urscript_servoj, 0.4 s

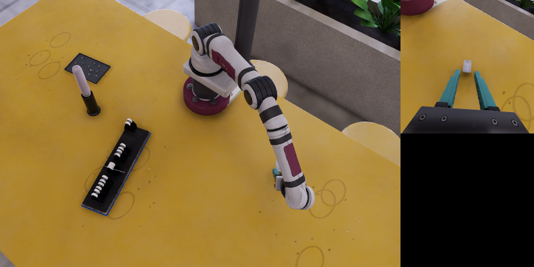R joints -64 69 59 -16 107 -12, 107 384 794, -53 -37 -76, -58 82 0, 35. Camera 673 495 1875, -41 -32 -85, -62 79 0
servoj([-1.1108, 1.2062, 1.0334, -0.2813, 1.8677, -0.2160])
rq_move(144)

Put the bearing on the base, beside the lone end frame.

servoj([-1.1218, 1.2100, 1.0815, -0.2412, 1.7908, -0.1848])
